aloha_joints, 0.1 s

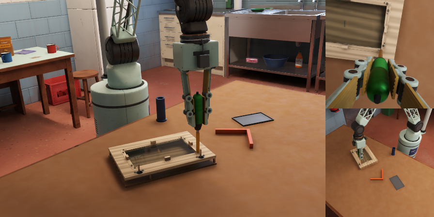R joints 82 29 109 -2 38 6, 132 -722 162, -1 -7 -100, 100 6 -1, 31. Torso joints 5. Base. Camera -252 -1659 574, 26 90 -35, 95 -29 -5
[1.423, 0.510, 1.899, -0.034, 0.657, 0.109, 0.17, 0.005, 0.000, 0.000, 0.000]

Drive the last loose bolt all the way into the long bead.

[1.425, 0.513, 1.900, -0.024, 0.652, 0.101, 0.11, 0.005, 0.000, 0.000, 0.000]
